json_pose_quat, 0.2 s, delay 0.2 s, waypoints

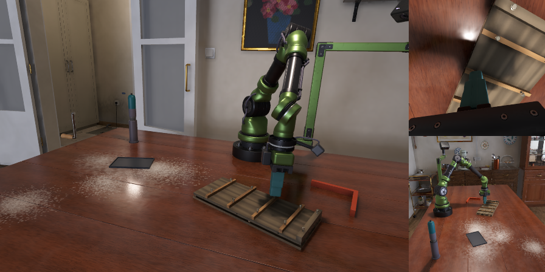R 390 116 48, 1 -1 -100, 98 21 0, 0. Camera 1030 119 371, -91 -30 -27, -32 95 3
{"arm": {"position": [0.390, 0.116, 0.048], "rotation": [0.006, 0.628, 0.778, -0.003], "gripper": 0.000}}

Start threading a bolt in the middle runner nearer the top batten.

{"arm": {"position": [0.390, 0.117, 0.050], "rotation": [0.005, 0.781, 0.624, -0.004], "gripper": 0.030}}
